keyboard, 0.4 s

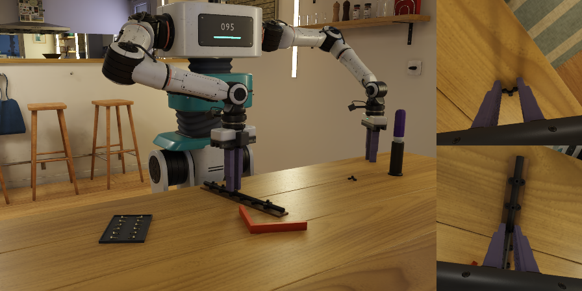R 42 343 1093, 0 100 0, 76 0 65, 15. L 583 363 1509, 0 100 0, 0 0 100, 29. Base. Camera 379, 0 20 98, 100 0 0

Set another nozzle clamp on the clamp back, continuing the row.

R> d5 r25 s3 i3 e4 l1 L> a20 r43 s21 k3 e8 j1 x28
